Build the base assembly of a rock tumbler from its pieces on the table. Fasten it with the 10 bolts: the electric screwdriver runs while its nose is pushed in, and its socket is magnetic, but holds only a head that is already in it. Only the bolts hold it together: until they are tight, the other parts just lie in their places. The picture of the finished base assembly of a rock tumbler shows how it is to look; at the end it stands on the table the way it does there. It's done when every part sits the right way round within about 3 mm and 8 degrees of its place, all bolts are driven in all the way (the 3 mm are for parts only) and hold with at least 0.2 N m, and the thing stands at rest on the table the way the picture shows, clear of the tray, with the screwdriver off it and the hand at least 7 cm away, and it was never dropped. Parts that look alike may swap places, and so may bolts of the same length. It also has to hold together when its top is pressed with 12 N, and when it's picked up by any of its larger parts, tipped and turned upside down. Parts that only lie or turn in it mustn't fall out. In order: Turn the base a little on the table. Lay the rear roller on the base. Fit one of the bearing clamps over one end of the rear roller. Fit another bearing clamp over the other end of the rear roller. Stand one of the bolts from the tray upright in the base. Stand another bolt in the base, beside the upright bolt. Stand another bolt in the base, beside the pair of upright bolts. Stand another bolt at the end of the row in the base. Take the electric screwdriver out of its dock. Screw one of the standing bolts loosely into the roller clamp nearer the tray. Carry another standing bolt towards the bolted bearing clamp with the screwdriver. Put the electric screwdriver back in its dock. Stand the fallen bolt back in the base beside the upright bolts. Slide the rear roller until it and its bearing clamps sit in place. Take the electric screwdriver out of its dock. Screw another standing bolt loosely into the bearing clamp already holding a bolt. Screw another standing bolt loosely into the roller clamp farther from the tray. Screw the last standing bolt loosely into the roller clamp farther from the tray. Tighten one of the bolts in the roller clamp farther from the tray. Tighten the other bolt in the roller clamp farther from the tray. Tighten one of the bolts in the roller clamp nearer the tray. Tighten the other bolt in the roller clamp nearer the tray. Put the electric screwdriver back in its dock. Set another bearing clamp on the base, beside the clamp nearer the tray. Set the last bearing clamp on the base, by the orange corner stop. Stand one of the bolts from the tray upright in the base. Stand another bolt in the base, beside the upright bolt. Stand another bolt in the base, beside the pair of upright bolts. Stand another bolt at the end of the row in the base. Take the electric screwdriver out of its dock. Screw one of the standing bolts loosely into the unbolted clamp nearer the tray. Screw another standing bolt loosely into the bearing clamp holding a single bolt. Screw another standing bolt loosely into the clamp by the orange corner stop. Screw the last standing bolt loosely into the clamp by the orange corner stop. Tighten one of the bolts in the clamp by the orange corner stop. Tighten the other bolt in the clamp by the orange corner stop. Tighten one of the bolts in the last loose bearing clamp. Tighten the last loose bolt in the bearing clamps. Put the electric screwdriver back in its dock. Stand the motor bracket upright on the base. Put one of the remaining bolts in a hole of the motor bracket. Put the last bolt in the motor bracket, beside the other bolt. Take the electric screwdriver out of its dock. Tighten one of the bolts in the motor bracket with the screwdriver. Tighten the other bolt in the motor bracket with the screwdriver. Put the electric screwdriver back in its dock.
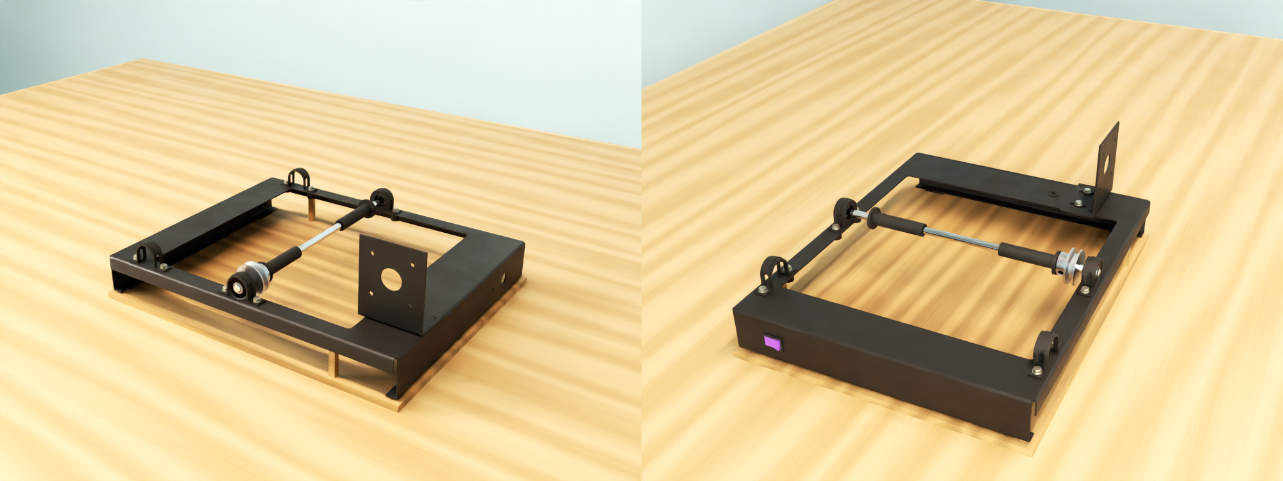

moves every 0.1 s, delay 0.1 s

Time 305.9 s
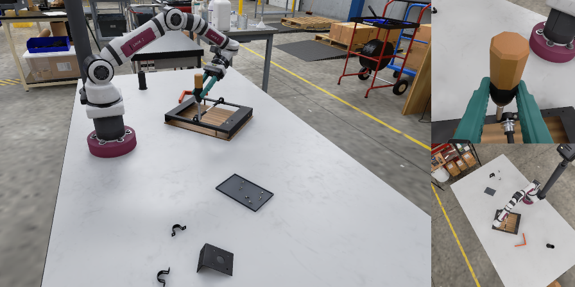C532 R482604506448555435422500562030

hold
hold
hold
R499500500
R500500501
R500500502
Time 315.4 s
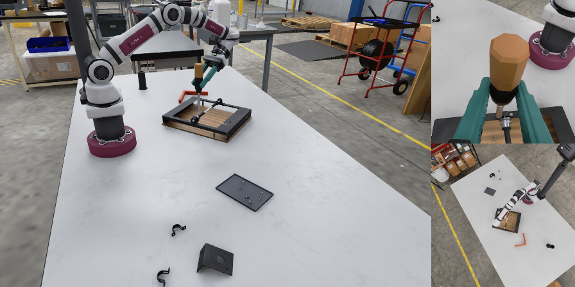C532 R482594506448555435422500562030

R499504500
R500506500
R500507500
R500507500
R500507500
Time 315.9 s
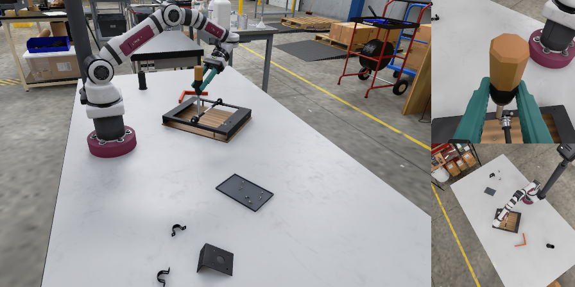C532 R482597506448555434422500562030

R500507500
R500507500
R500506500
R500506500
R500506500
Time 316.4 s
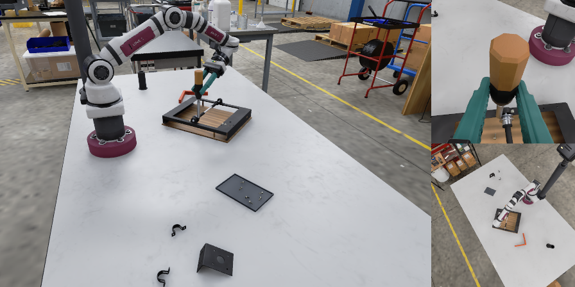C532 R482601506448555435422500562030

R500506500
R500506501
R499505501
R499504501
R499503501
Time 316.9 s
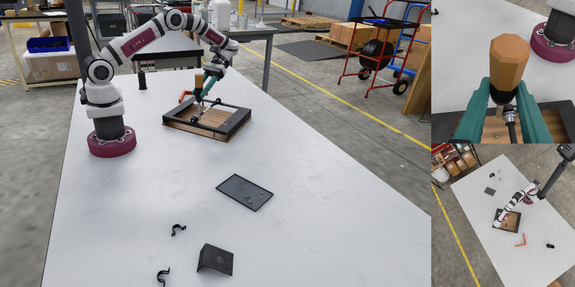C532 R482604506449555434422502562030

R499502500
R499501500
hold
hold
hold
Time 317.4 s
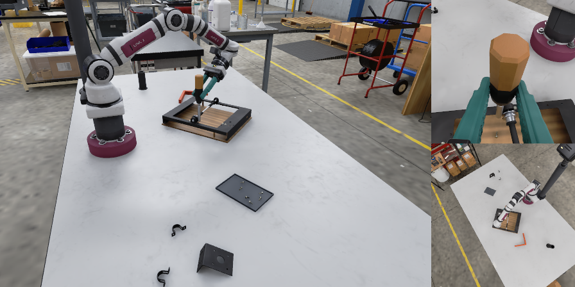C532 R482605506449555434422501562030

hold
hold
hold
R499500500
hold
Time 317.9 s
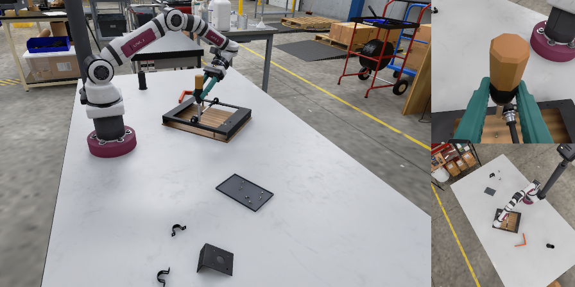C532 R482605506449555434422501562030

R499500501
R499500501
hold
R499501500
hold
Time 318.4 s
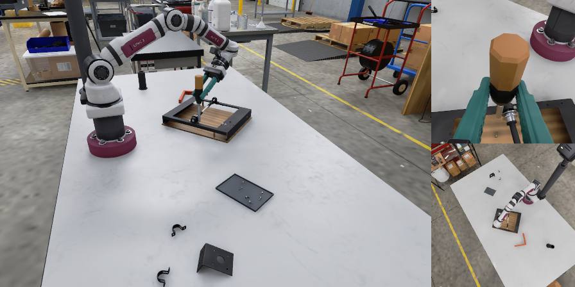C532 R482605506449555434422501562030

hold
hold
hold
hold
hold
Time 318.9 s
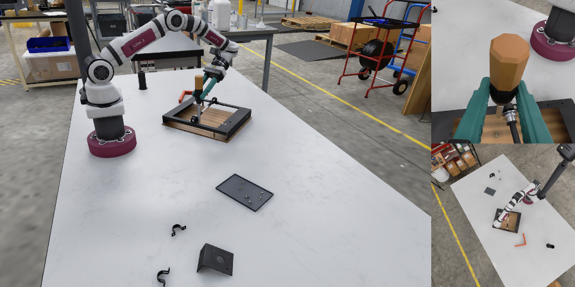C532 R482605506449555434422501562030

hold
hold
hold
hold
R499499500
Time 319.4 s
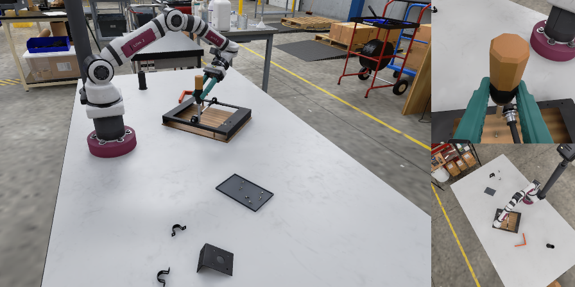C532 R482605506449555434422501562030

R499496500
R499494501
R500495500
R501497499501500501500
R502499495505500502500
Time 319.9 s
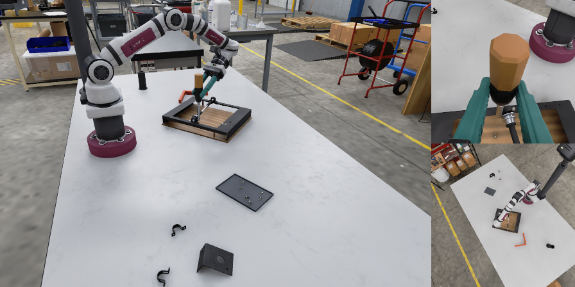C532 R482604506448555435422500562030

R503500491508500503500
R504500489510500504500
R504500490510500504500
R504501490510500504500
R504502490510500504500
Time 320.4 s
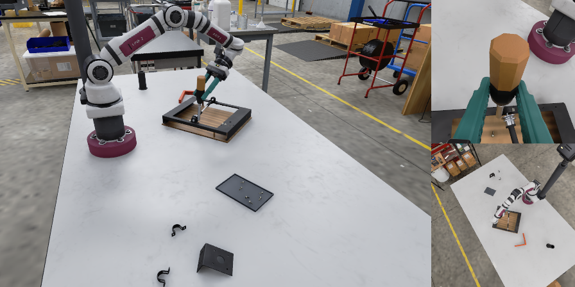C532 R484604501444561444422485561030

R505502491510500504500
R504502491510499503500
R504503491510499503500
R503502491509500504500
R502499494
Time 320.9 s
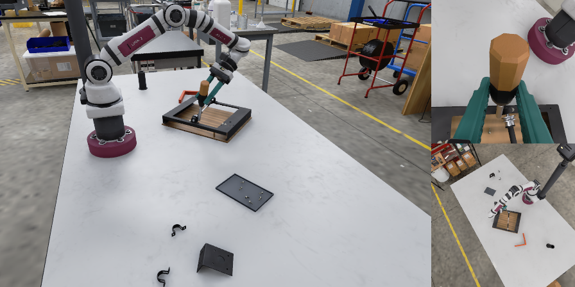C532 R486606496440567456424468556030

R501495497
R501495499500500500500
hold
hold
R500500500
hold
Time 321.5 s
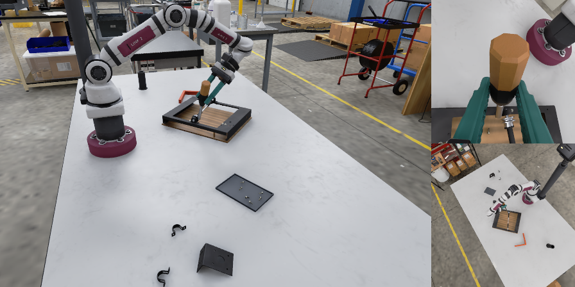C532 R487604495438567458425465556030

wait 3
R500498500
R500494500499499499500
R501489500497498499500
R500487503494496498500
R499488508492494497500
R496490512489493495500
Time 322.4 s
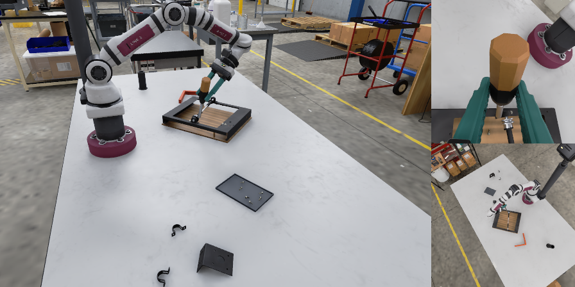C532 R487601495441566453422469555030

R495492515487492494500
R495492516487491494500
R495492515488491493500
R495494513490491493500
R495495512491492494500
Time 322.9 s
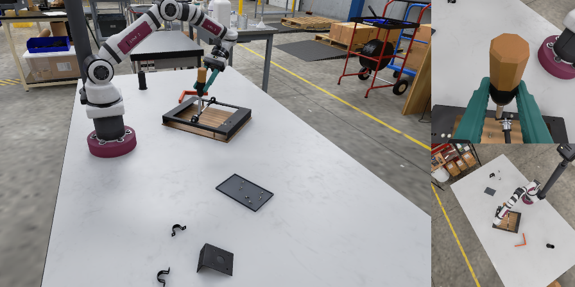C532 R484596503458559431412491546030

R497497507
hold
R500500500500500500500
hold
hold
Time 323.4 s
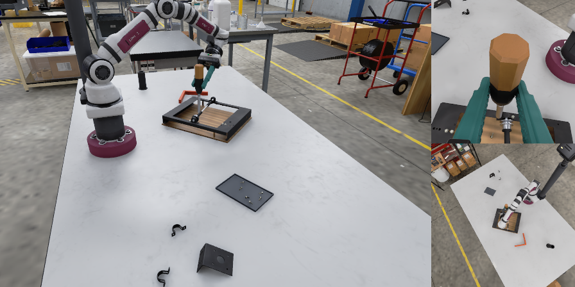C532 R483595506466556424408499540030

R500499500
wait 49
R499501500
R498505497500500499500
R497510495
R497511494
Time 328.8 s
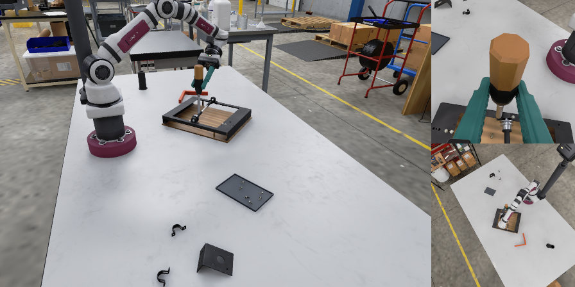C532 R483596505467556424408500540030

R497510495501500499500
R497508496
R498506497
R499504498
R498503498
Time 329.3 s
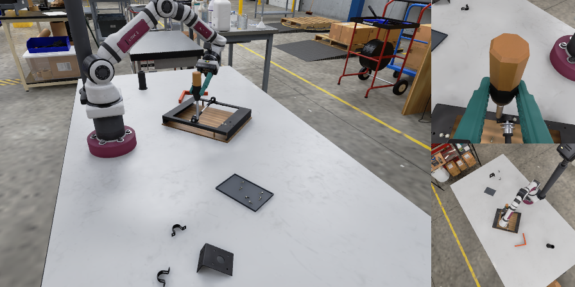C532 R481601503468557424408500540030

hold
R500500500
hold
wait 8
R500501500
R500502500
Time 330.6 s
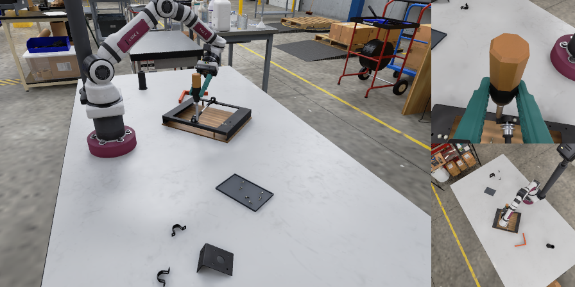C532 R481602502467557424408500540030

R500502500
R500501500
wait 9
R500500500
hold
R500500500
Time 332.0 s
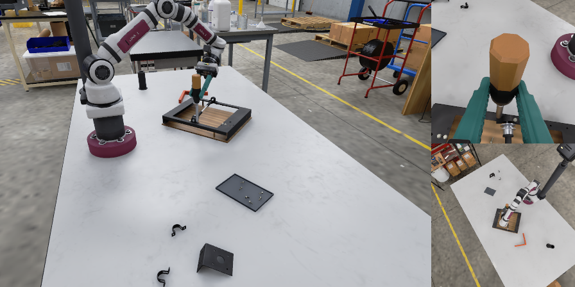C532 R481603502467557424408500540030

R500500500
R500501500
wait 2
R500500500
R500501500
hold
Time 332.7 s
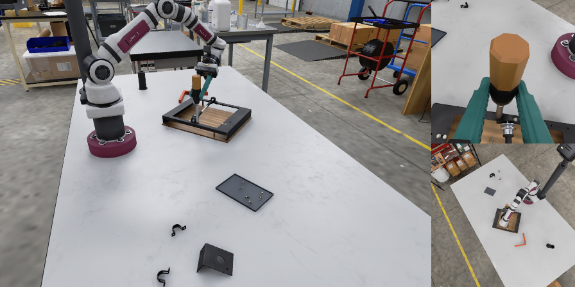C532 R481604502468557424408500540030

hold
R500500501
R500501501
R500501501
R501500502
R501500501
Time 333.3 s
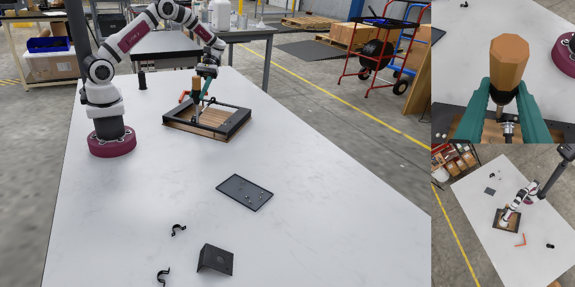C532 R481605502467557424408500540030

R501501499
hold
R500500499
R499500499
R499500499
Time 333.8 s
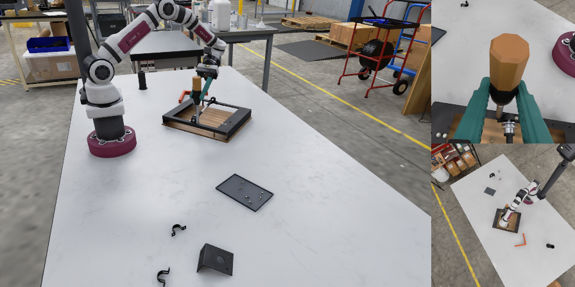C532 R481605502468557424408500540030

R499500500
R499501500
R499501501
hold
R500500502
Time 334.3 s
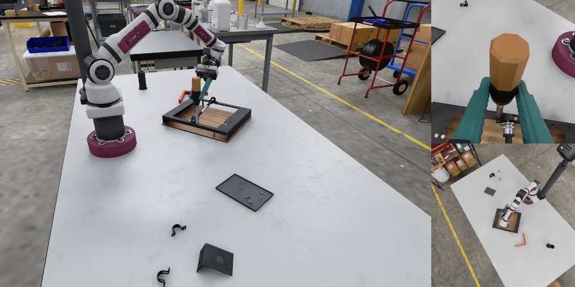C532 R481606502468557424408501540030

R500500502501500500500
R500501502
R500501501
R500501500
hold
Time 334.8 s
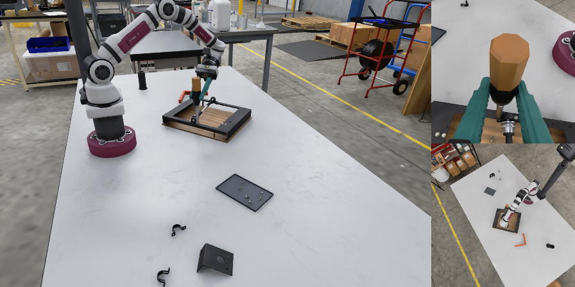C532 R481606502468557424408501540030

hold
R500500500
hold
hold
hold
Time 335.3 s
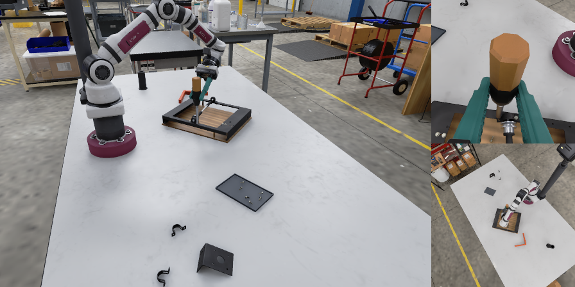C532 R481606502468557424408501540030

hold
hold
hold
hold
hold
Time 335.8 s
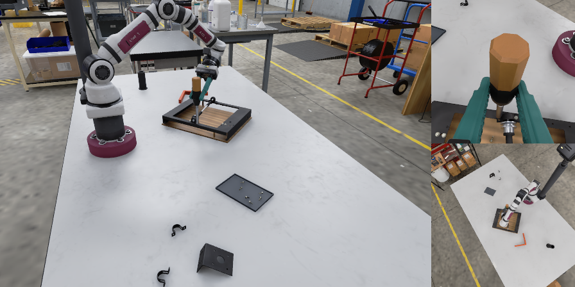C532 R481606502468557424408501540030

hold
R500501500
R500502500
R500486500
R500463500
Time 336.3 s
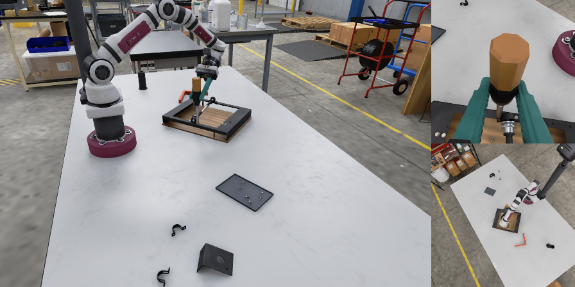C532 R481606502468557424408501540030

R500463500
R500482500
hold
hold
hold
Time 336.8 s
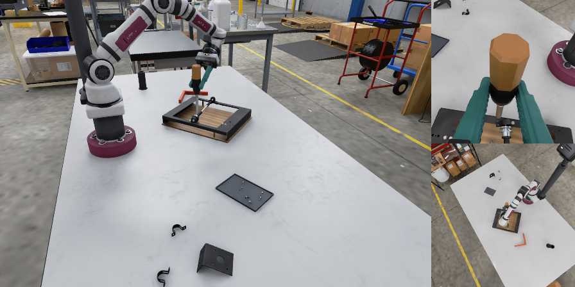C532 R481595502468557425408500540030

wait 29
R500502500
R499508500
R499511500
R500511499
R500510500
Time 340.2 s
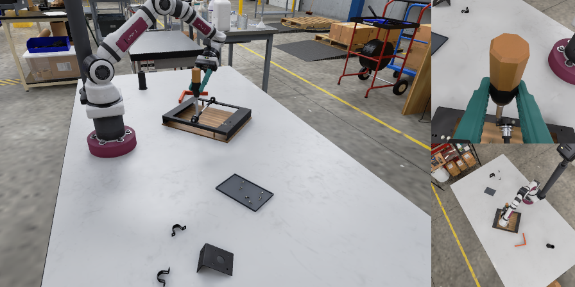C532 R481598502468557425408500540030

R500508500
R500506500
R500505500
R500503500
R500501500
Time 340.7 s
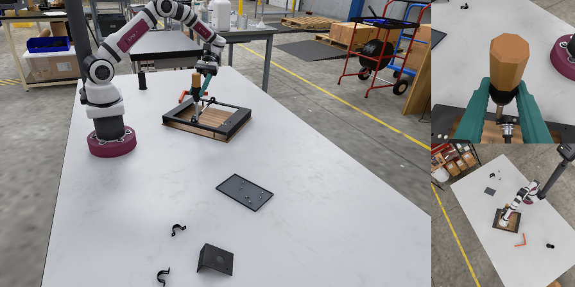C532 R481602502468557425408500540030

hold
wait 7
R500501500
R500502500
R500502500
hold
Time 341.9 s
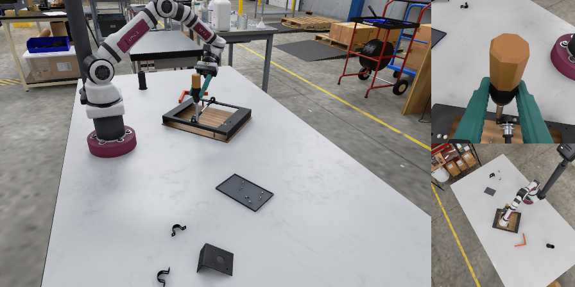C532 R481603502468557425408500540030

hold
R500500500
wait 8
R500500500
hold
R499501500
hold
R500500501
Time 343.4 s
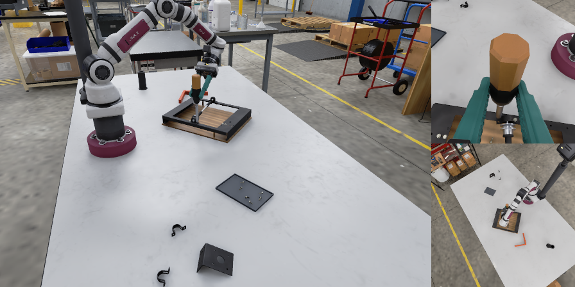C532 R481604502468557425408500540030

hold
R500500500
R500501500
R500501500
hold
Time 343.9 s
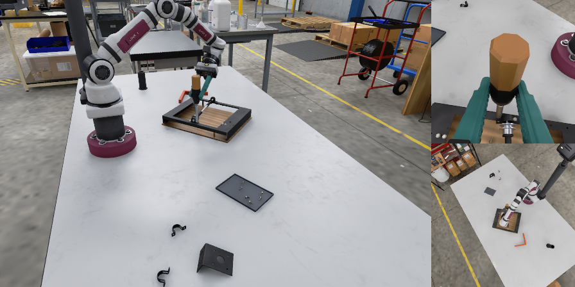C532 R481604502468557425408500540030

R500500500
R500501501
R501501502
hold
R501500500
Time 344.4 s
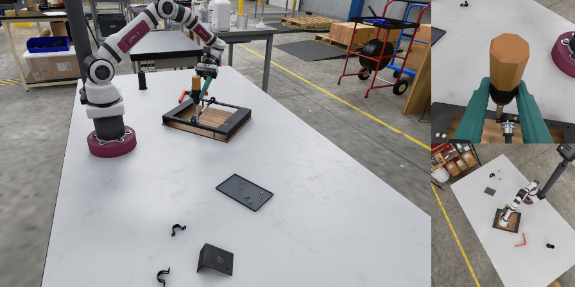C532 R481605502468557425408501540030

R500500499
R500501499
R500501499
hold
R499500499
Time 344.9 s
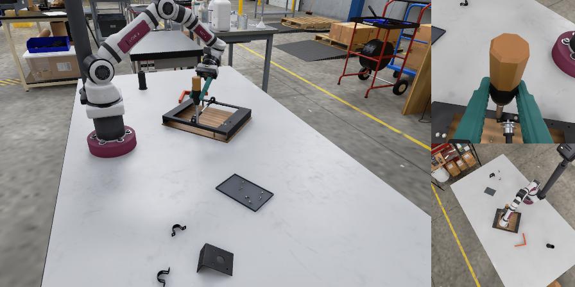C532 R481605502468557425408500540030

hold
R499500500
R499501501
R499501501
R499500502
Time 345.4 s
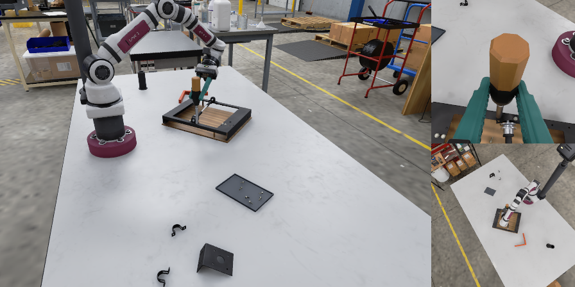C532 R481606502468557425408500540030

R500500502
hold
R500501501
R501501500
hold
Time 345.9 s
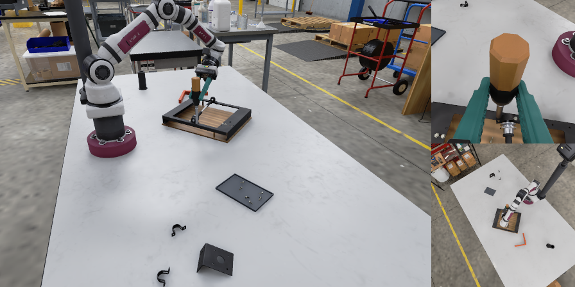C532 R481606502468557424408501540030

hold
R500500501
hold
hold
hold
